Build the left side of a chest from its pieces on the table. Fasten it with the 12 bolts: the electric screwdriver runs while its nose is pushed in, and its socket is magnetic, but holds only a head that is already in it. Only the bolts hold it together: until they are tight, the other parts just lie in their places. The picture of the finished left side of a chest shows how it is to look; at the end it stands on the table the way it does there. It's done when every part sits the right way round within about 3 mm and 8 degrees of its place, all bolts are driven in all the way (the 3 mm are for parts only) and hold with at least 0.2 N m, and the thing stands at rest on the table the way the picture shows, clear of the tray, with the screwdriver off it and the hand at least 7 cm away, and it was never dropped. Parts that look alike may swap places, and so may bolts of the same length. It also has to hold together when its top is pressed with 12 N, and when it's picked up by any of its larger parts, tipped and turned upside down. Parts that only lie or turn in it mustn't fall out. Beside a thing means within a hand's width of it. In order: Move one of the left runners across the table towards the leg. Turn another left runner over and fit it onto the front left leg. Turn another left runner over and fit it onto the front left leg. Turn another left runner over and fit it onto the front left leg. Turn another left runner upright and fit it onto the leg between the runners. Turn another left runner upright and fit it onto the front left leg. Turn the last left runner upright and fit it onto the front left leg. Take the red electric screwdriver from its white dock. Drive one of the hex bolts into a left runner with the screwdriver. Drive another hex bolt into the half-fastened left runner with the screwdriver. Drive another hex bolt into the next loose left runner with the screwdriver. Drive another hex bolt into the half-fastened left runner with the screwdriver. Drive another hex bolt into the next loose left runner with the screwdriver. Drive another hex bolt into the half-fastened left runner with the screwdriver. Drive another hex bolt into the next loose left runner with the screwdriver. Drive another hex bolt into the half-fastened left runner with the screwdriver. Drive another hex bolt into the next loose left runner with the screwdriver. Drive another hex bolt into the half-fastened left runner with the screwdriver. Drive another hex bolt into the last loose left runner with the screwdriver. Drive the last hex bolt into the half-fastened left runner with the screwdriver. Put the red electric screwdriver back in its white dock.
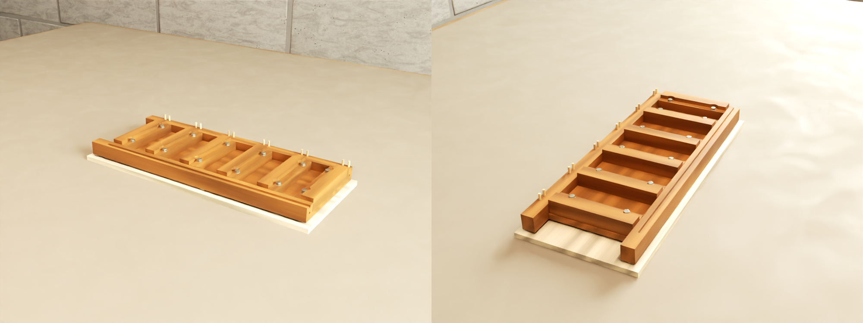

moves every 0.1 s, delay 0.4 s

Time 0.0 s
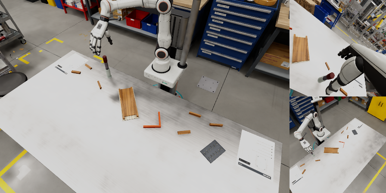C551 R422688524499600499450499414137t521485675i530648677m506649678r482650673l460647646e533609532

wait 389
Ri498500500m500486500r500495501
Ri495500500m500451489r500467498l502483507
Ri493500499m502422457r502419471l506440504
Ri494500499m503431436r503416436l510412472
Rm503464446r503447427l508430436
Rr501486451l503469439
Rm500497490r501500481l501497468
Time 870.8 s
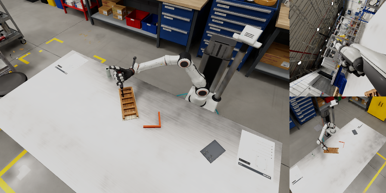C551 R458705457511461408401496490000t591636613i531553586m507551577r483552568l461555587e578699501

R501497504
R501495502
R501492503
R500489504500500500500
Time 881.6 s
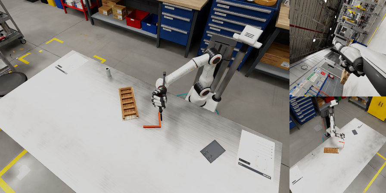C551 R543694392552468421415490448000t591636613i531553586m507551577r483552568l460555587e624682491

R541500471504493503500
R542500472504493503500
R542500472504494503500
R542500471504494504500
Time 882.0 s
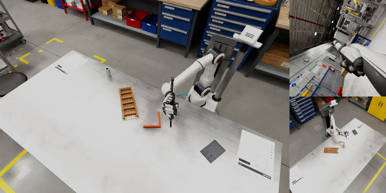C551 R562695379561473426421489439000t591636613i531553586m507551577r483552568l460555587e629681492

R542501470504494504500
R542501471504494503500
R543502473504494503500
R543503475504494504500
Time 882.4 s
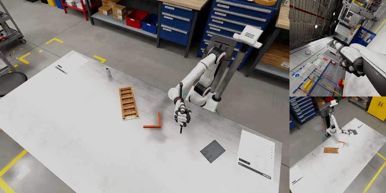C551 R580696366569478431428489431000t591636613i531553586m507551577r483552568l460555587e631681494

R543506475504494504500
R541508474504494503500
R537510476504494503500
R532511480503495503500
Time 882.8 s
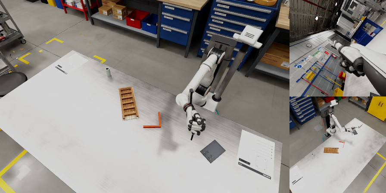C551 R599698353577484438436490423000t591636613i531553586m507551577r483552568l460555587e630681493

R524513485502497503500
R517516489502498502500
R510515494
R505514497501499501500
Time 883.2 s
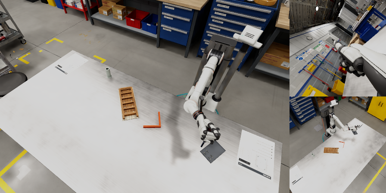C551 R619703342584490446446492417000t591636613i531553586m507551577r483552568l460555587e628682488

R502510500
R501507501501500502500
hold
R500500501
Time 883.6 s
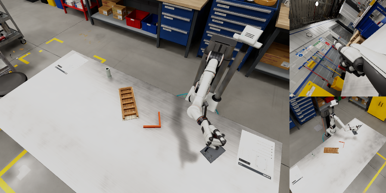C551 R624709338585491448448492415000t591636613i531553586m507551577r483552568l460555587e626682484

hold
hold
hold
hold
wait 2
